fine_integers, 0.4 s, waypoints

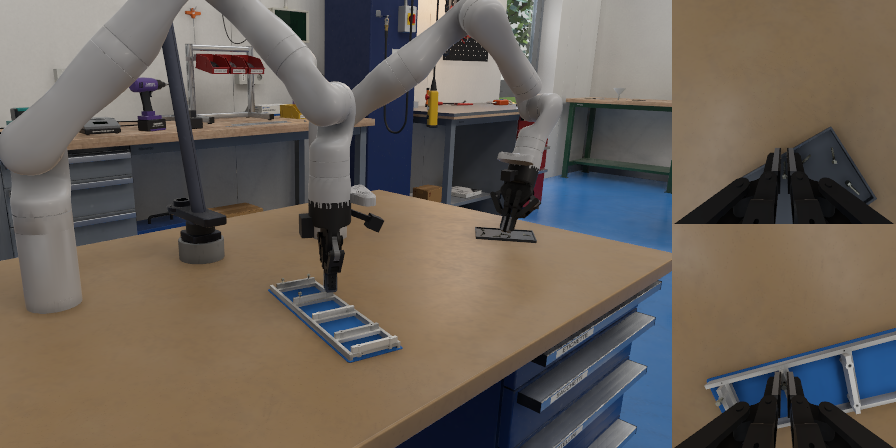R 381 50 48, 0 2 -100, 87 -50 -1, 6. L 379 649 46, 5 -44 -90, -99 -12 0, 6. Camera 1093 -584 408, -71 65 -26, 67 74 1
38053,5007,4811,-27072,-15624,-118,593,37895,64867,4646,20978,-18559,4863,634

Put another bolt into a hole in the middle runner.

38265,4822,4810,-29729,-9799,-115,12,37905,64867,4736,20994,-18589,4873,817
